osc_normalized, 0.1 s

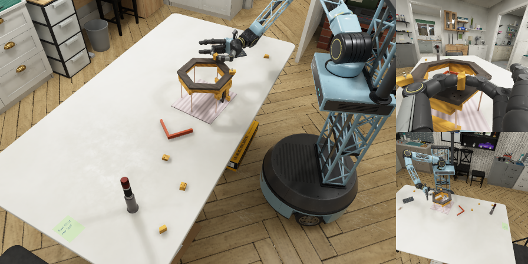R 674 -108 219, 64 77 1, 77 -64 0, 11, tips 0 -20 158, 30 110 167, 0 14 160, -30 117 164. Base. Camera 581 1306 1154, 9 -67 -73, -99 -13 0

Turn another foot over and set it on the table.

[0.004, 0.001, -0.009, 0.000, 0.000, 0.000, 1.00, 0.000, 0.000, 0.000, 0.000, 0.000, 0.000, 0.000, 0.000, 0.000, 0.000, 0.000, 0.000, 0.000, 0.000, 0.000]
